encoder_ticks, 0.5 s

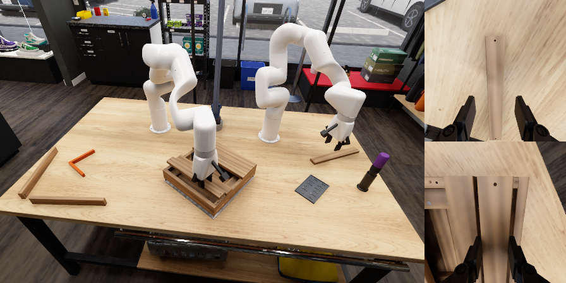R joints 49 31 -18 92 11 58 -28, 552 11 129, 0 1 -100, 83 -56 0, 37. L joints -26 -20 -38 155 -18 43 -113, 211 621 109, 0 0 -100, -90 -43 0, 56. Camera 1147 87 807, -78 -7 -63, -11 99 3
2605,2402,1847,3100,2170,2707,1734,37,1748,1822,1618,3807,1845,2536,759,56

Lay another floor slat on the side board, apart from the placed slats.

2613,2407,1853,3117,2171,2686,1744,0,1748,1822,1618,3807,1845,2536,760,56
